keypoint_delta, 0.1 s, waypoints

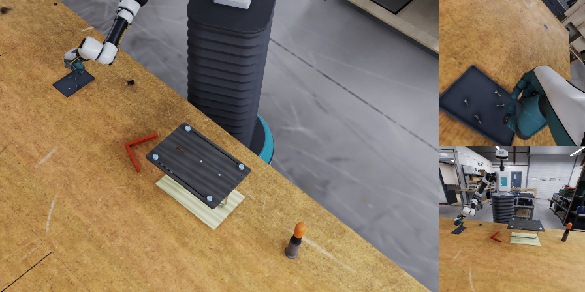R -517 1670 1546, -1 100 1, -80 -2 60, 0, tips 17 36 107, 18 58 108, 6 43 74, -10 40 66, -22 39 59. Base. Camera 1703, 4 81 58, 100 -5 0

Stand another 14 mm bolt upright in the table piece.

R500503501500500500500500500t500500500i499500500m500500500r500500500l501500500 B500500500
